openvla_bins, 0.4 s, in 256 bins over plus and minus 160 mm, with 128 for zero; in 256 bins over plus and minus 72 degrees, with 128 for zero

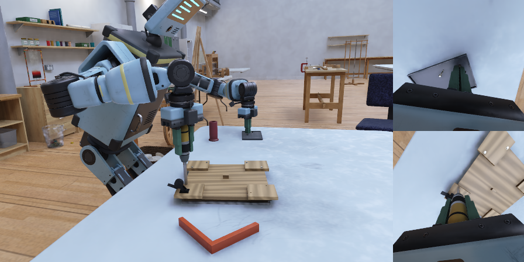R -34 49 817, 4 97 26, 74 -20 64, 30. L 259 -1 1485, 5 97 25, 67 -22 71, 2. Base. Camera 385, -4 -97 -24

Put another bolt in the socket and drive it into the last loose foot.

127 112 125 128 128 128 1 124 110 115 124 119 128 0 128 128 128
